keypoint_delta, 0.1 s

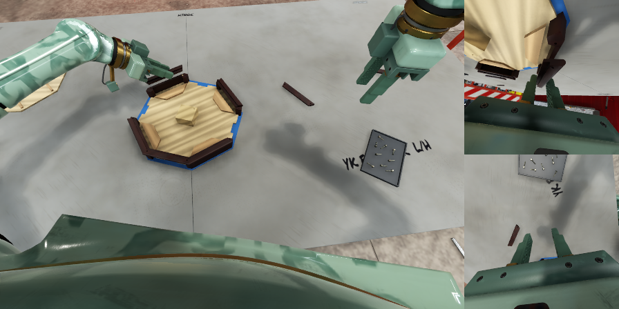R 269 292 286, 0 100 0, -13 0 -99, 40. L -199 423 480, 62 70 36, -51 1 86, 21. Base. Camera 491, 0 90 43, 100 0 0

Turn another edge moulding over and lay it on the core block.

L501515500501499497496500505 B500500500
